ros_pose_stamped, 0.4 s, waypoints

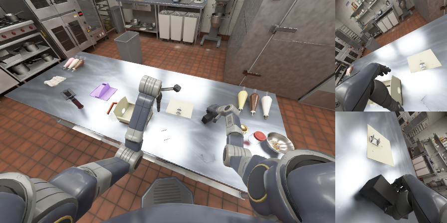R 598 -398 54, 12 -22 -97, 87 49 0, 37, tips 16 19 124, 21 70 126, 4 70 125, -12 70 121, -27 70 109. L 531 14 328, 0 0 -100, -100 0 0, 96, tips 15 12 123, 21 -106 124, 4 -106 125, -13 -107 122, -28 -104 102. Base. Camera 108 -7 802, 59 -4 -80, -7 -100 0
right_pose: {position: {x: 0.5977, y: -0.3976, z: 0.0538}, orientation: {x: 0.500, y: 0.857, z: -0.063, w: 0.109}}
right_gripper: {position: 0.0366}
right_thumb: {thumb_x: 0.0156, thumb_y: 0.0185, thumb_z: 0.1244}
right_index: {index_x: 0.0211, index_y: 0.0700, index_z: 0.1255}
right_middle: {middle_x: 0.0041, middle_y: 0.0703, middle_z: 0.1251}
right_ring: {ring_x: -0.0123, ring_y: 0.0703, ring_z: 0.1215}
right_little: {little_x: -0.0274, little_y: 0.0696, little_z: 0.1093}
left_pose: {position: {x: 0.5311, y: 0.0143, z: 0.3281}, orientation: {x: 0.705, y: -0.709, z: 0.000, w: 0.001}}
left_gripper: {position: 0.0960}
left_thumb: {thumb_x: 0.0150, thumb_y: 0.0120, thumb_z: 0.1231}
left_index: {index_x: 0.0211, index_y: -0.1057, index_z: 0.1242}
left_middle: {middle_x: 0.0040, middle_y: -0.1062, middle_z: 0.1253}
left_ring: {ring_x: -0.0126, ring_y: -0.1069, ring_z: 0.1215}
left_little: {little_x: -0.0282, little_y: -0.1044, little_z: 0.1022}
base: {forward: 0.0000, left: 0.0000, turn_left: 0.000}

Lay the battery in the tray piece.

right_pose: {position: {x: 0.5908, y: -0.3771, z: 0.0904}, orientation: {x: 0.540, y: 0.839, z: -0.030, w: 0.053}}
right_gripper: {position: 0.0217}
right_thumb: {thumb_x: 0.0182, thumb_y: 0.0544, thumb_z: 0.1124}
right_index: {index_x: 0.0200, index_y: 0.0509, index_z: 0.1201}
right_middle: {middle_x: 0.0039, middle_y: 0.0611, middle_z: 0.1225}
right_ring: {ring_x: -0.0125, ring_y: 0.0654, ring_z: 0.1200}
right_little: {little_x: -0.0277, little_y: 0.0673, little_z: 0.1094}
left_pose: {position: {x: 0.5309, y: 0.0145, z: 0.3282}, orientation: {x: 0.705, y: -0.709, z: 0.001, w: 0.001}}
base: {forward: 0.0000, left: -0.0001, turn_left: 0.000}
